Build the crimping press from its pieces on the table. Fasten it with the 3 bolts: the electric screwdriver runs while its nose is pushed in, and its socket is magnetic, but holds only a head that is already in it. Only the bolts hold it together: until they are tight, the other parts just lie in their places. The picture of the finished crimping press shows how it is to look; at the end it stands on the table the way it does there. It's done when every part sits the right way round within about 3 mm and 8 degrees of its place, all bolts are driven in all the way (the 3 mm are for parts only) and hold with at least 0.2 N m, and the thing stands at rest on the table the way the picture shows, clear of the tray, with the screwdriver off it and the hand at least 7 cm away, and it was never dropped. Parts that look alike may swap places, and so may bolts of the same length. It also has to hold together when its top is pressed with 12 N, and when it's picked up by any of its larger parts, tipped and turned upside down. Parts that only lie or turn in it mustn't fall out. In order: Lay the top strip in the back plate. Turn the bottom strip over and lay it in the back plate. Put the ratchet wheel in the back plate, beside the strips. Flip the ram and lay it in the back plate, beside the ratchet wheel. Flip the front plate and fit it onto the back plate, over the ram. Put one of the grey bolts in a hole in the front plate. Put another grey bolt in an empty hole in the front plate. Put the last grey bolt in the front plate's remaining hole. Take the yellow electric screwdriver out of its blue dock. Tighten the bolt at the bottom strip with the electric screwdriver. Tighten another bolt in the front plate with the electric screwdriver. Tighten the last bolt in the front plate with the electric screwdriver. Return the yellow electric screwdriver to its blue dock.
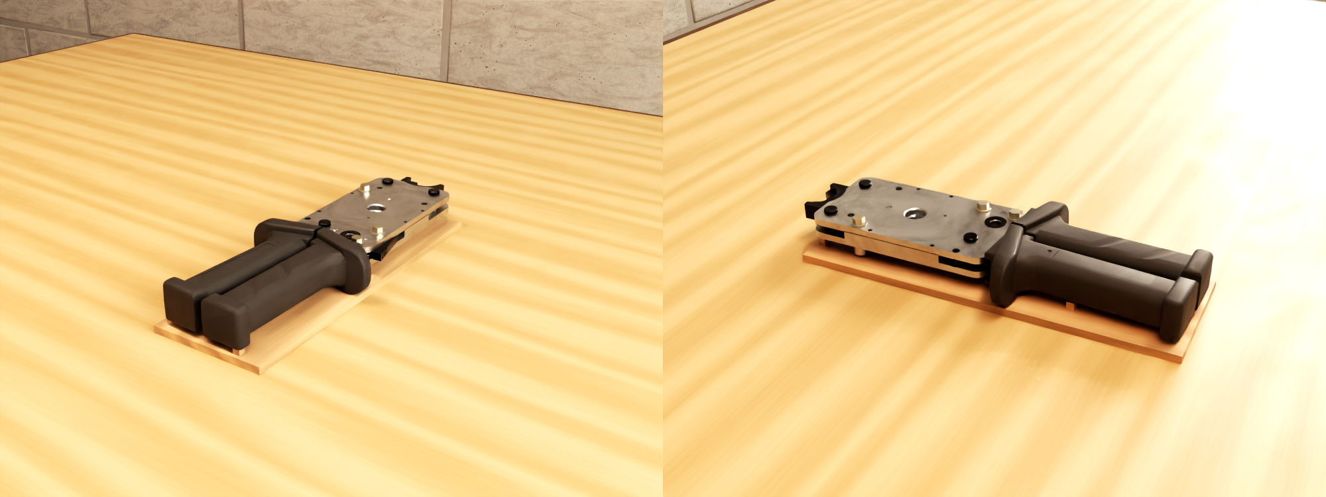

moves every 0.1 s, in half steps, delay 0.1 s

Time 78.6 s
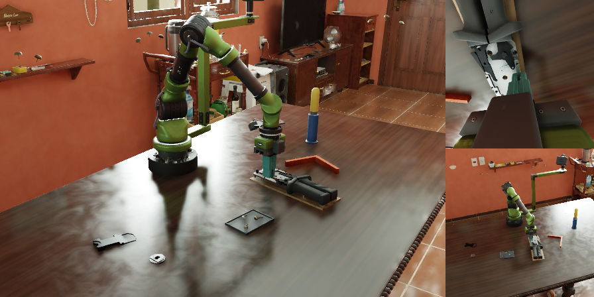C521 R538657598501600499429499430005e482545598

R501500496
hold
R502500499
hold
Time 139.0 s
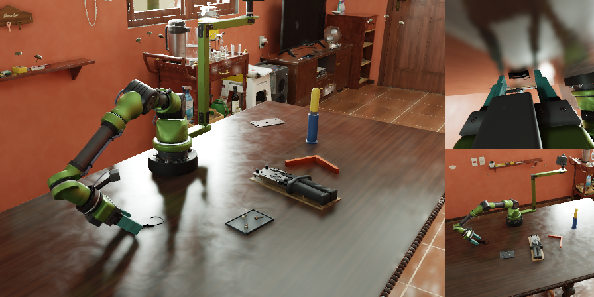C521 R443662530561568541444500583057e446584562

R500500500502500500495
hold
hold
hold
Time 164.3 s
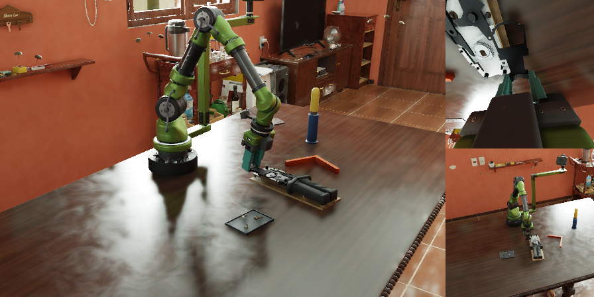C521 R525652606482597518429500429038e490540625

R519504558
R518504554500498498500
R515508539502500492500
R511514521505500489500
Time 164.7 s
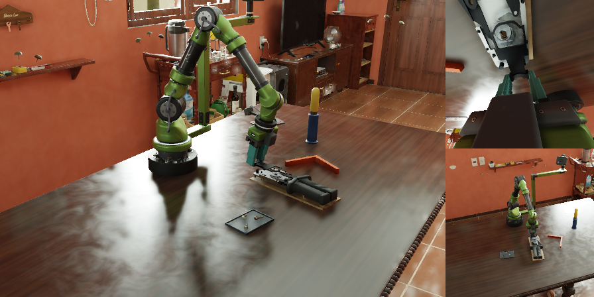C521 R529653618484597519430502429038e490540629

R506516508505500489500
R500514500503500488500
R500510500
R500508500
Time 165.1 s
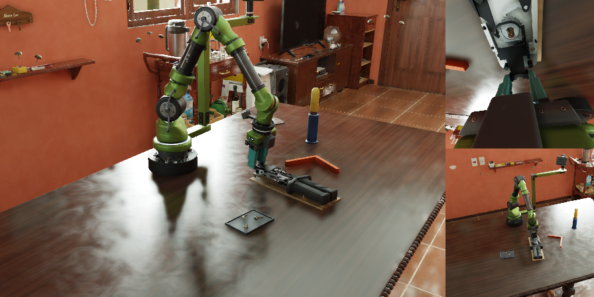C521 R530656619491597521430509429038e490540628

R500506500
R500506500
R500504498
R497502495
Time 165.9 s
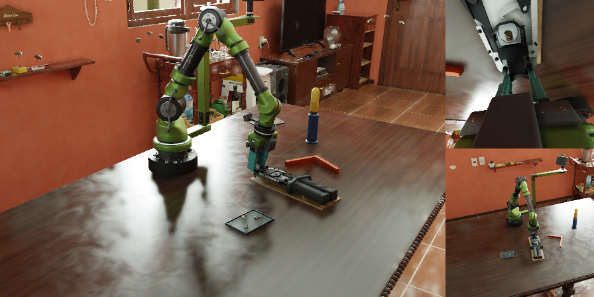C521 R530658618485597518430502429038e494541628

R505500497501500504500
R503500497505500505500
R503500497505500503500
hold
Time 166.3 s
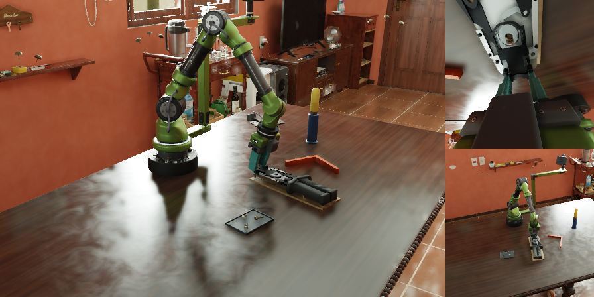C521 R530658618481596520430501429038e496543628

hold
hold
R501500496500500500514
R500502498500500500510
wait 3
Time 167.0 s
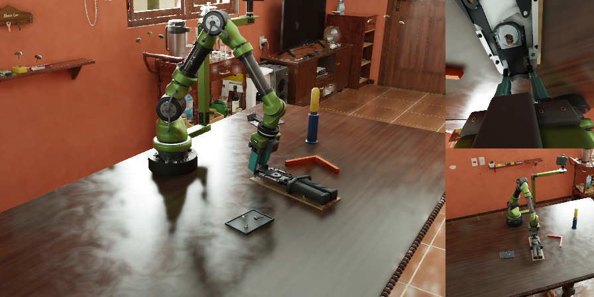C521 R530658618481596520430501429049e497543628

R500500498
hold
hold
hold
hold
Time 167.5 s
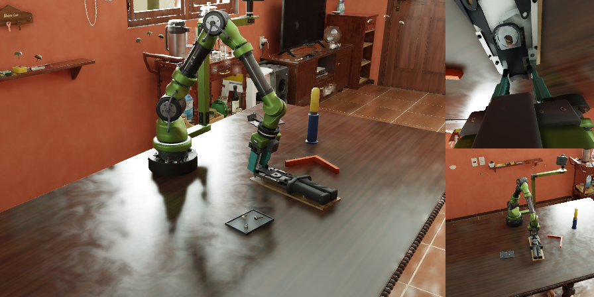C521 R530658617481596520429501429048e497543627

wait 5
R500496500
R500486500
R500480498497500497510
R502480499492500492500
R503484497487500486524
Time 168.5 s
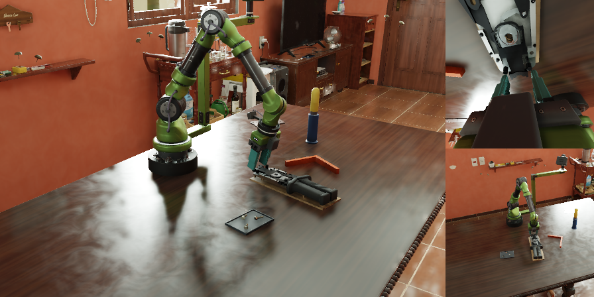C521 R530655617483597518429501429048e493541629

R503484497483500484500
R503484497483500484514
R503486497483500486500
R503488497486500488504
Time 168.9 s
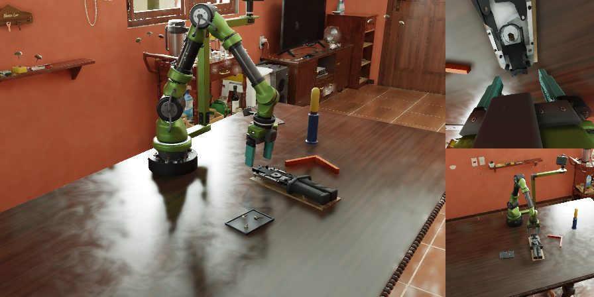C521 R531652616494600506430500429082e484537632

R502490499492500492500
R502494499495500495500
hold
hold
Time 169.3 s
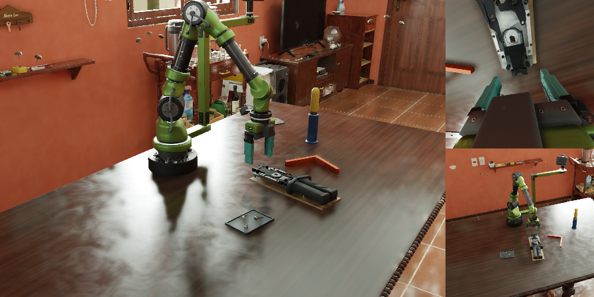C521 R532650616500600500430500429086e481536633

hold
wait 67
R500498508498498500500
R502498519498494500500
R502496533500490500500
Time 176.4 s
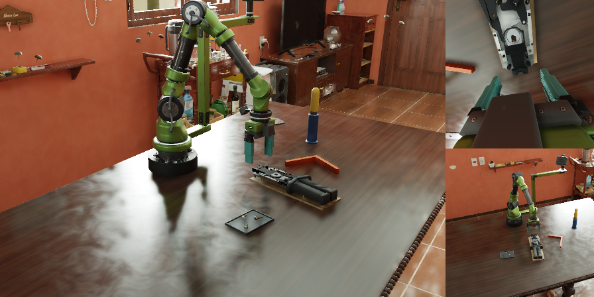C521 R532650618500600499431500427086e480536633

R503494548500486500504
R503492565500482500500
R503492581500478500500
R504490592502474500500
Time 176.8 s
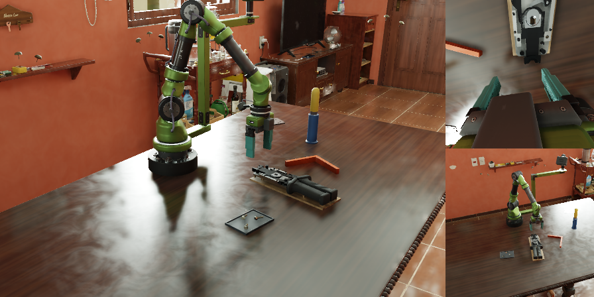C521 R532648632500600499441500419090e478535636

R503486597502472500500
R502486601500474500500
R503486604500474500500
R502488601500472500503
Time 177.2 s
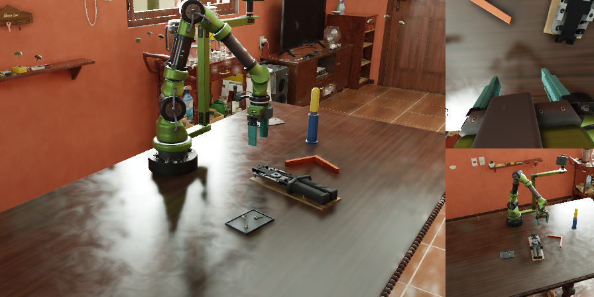C521 R533645654500600499459499409090e477535640

R502488599502472500500e518506513
R505490598502472500500
R505488598502472500497e529510515
R504488602500472500500
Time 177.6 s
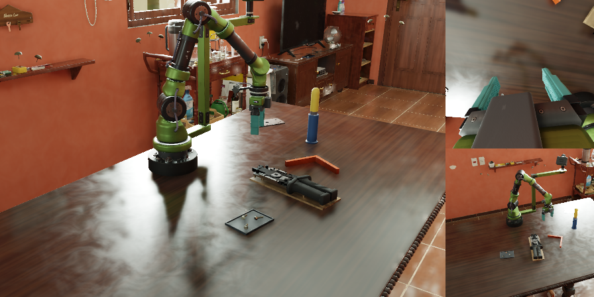C521 R534643676500600499480499402093e482537643

R506488600500474500500e538516520
R504488600502472500507e545520517
R505486598502472500500e547524520
R504488600500472498500e552530523
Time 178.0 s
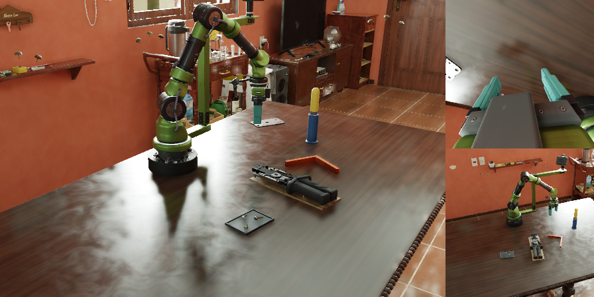C521 R535640695500600499499499400089e489540647

R502492599500472498500e555536528
R504492600502474500500e555542534
R503490604502472500500e556552539
R504490600502472500500e555558542
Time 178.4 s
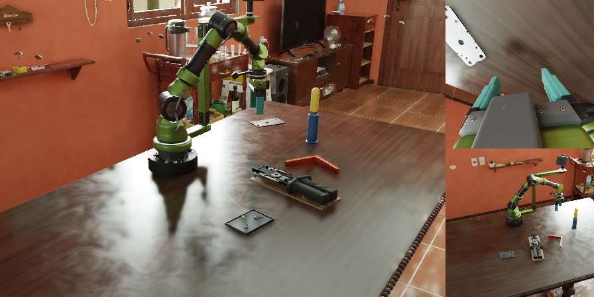C521 R536637720500600499522499403090e504551656

R506490592500474500500e548562547
R505492580500480498500e539560544
R502494566502484499500e527552540
R502496550502486500500
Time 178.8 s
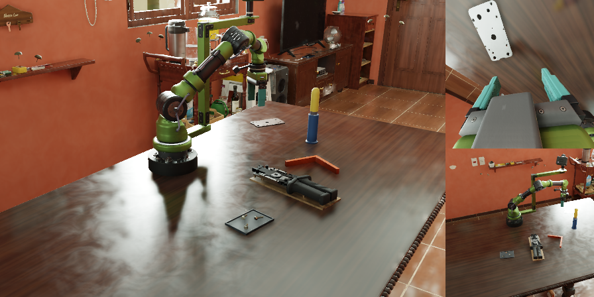C521 R537635738500600500538499407090e513564666

R502496535500490500500e506526526
R502498519
hold
R500500502
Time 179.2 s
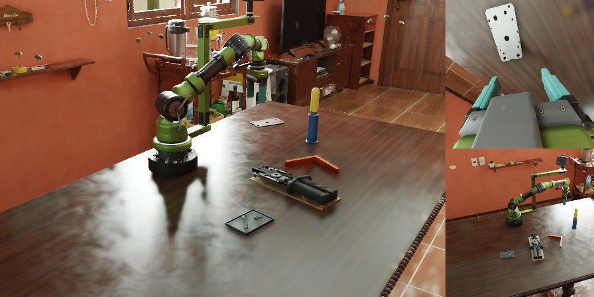C521 R537635743500600499542499409090e513568670

hold
hold
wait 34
R500502500
R500508502
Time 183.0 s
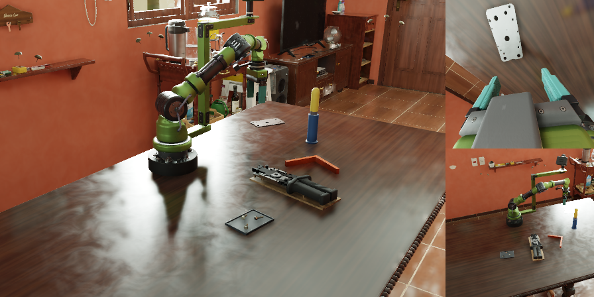C521 R537635743501600500542499409090e513568670

R501518504500498500500e512516501
R501530511
R502542515e521538507
R502554517e527550509
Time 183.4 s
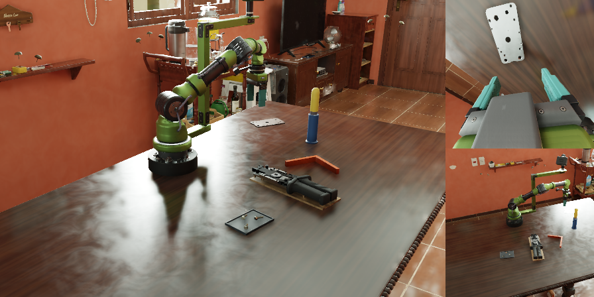C521 R537640745501600500543499410090e515571671

R504560517e526556511
R502554519
R500546516e511540513
R499534512
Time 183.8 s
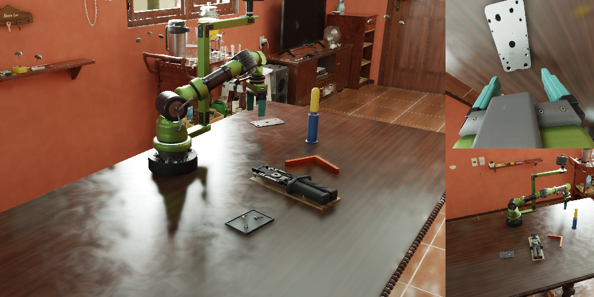C521 R537652749500600500543499410090e520582674

R501524506e508524502
R501512504
hold
R500500500
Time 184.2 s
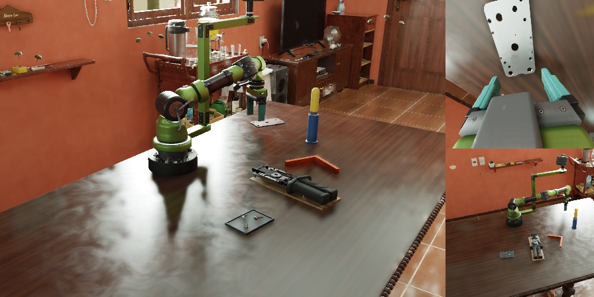C521 R537657750501600500543500410090e521587675

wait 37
R500502500
R500512500
R500520500
R500526498
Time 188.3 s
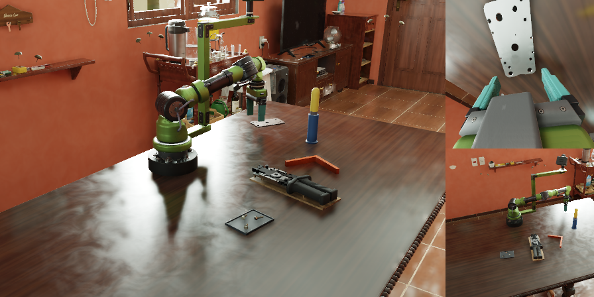C521 R537658750501600500543500410090e521588675

R499528498
R500526498
R500518500
R500510500
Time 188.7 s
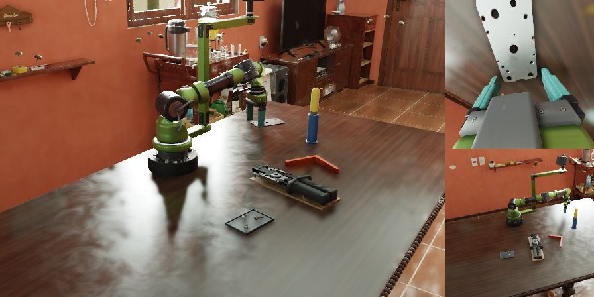C521 R537664750501600500543500410090e522591675

hold
hold
R500500500500500500497
hold
hold
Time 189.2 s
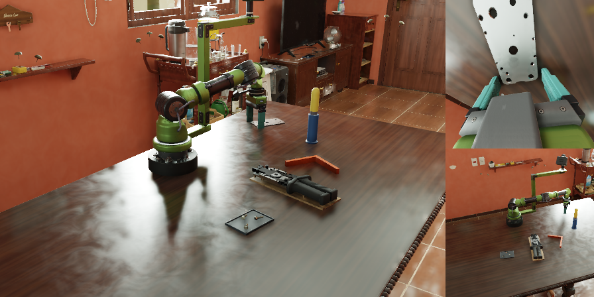C521 R537665750501600500543500410090e522591675

R500500500500500500497
hold
R500500500500500500497
hold
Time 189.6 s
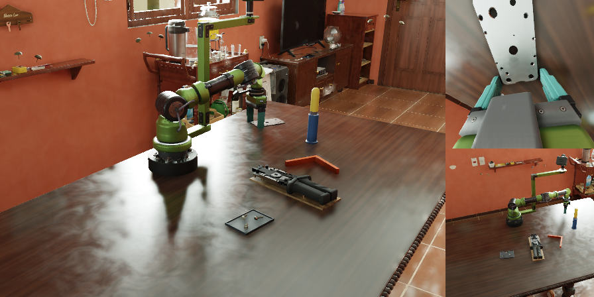C521 R537665750501600500543500410084e522591675

R500500500500500500497
hold
R500500500500500500497
hold
